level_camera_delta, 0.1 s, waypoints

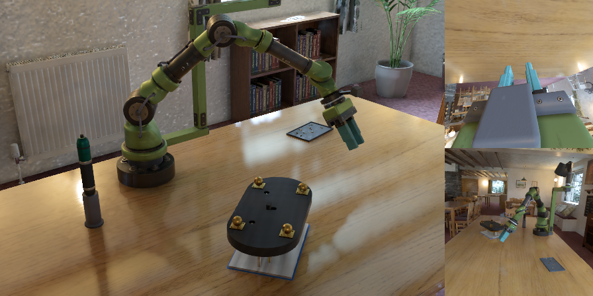R 365 612 1358, 45 83 -34, 61 0 79, 30. Camera 718, -1 42 91, 100 2 0

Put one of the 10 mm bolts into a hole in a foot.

R504503554504486504500
